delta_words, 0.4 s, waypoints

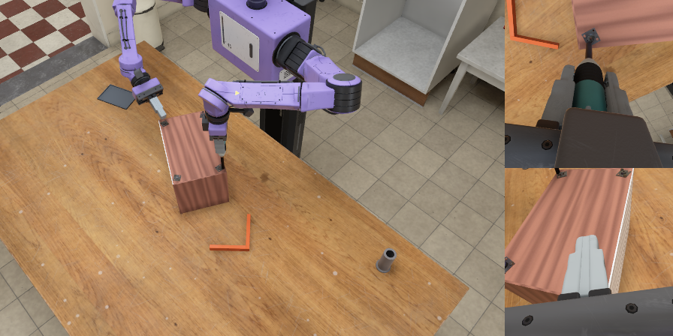R -311 1125 1042, 54 40 -74, -81 0 -59, 0. L -100 1057 855, 0 100 -1, 1 1 100, 31. Base. Camera 2122, 0 81 59, 100 0 0

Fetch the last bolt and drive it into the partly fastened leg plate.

R near 1 open 1 L down 4 tipaway 0 close 31 B500500500
